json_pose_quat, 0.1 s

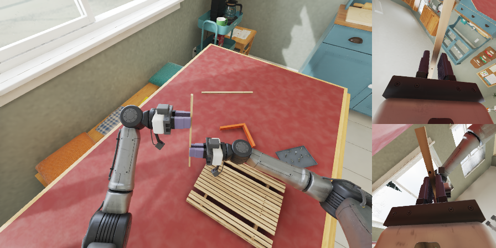R 476 -142 138, 38 92 0, -87 36 33, 11. L 525 -138 266, -38 -92 1, 87 -36 -32, 22. Base. Head -20 54. Camera 229 -25 680, 55 -20 -81, -34 -94 0
{"right": {"position": [0.476, -0.142, 0.138], "rotation": [0.515, -0.289, 0.645, 0.485], "gripper": 0.011}, "left": {"position": [0.525, -0.138, 0.266], "rotation": [0.292, 0.514, 0.483, -0.646], "gripper": 0.022}, "base": [0.000, 0.000, 0.000], "head": [-0.351, 0.943]}

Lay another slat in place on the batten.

{"right": {"gripper": 0.000}, "left": {"position": [0.524, -0.140, 0.266]}}
